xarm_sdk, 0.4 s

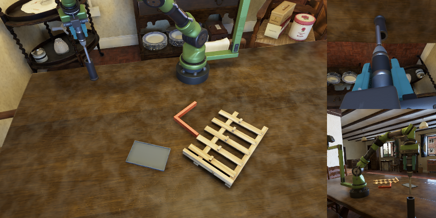R -35 -494 1024, -30 -7 -95, 23 -97 0, 34. Camera 884 -242 1508, -66 6 -74, 14 99 -4
arm.set_servo_cartesian([-35.4, -494.1, 1024.4, 179.8, 17.9, 13.4])
arm.set_gripper_position(306)

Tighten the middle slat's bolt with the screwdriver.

arm.set_servo_cartesian([48.7, -451.2, 1019.7, 179.9, 17.6, 22.9])
arm.set_gripper_position(0)
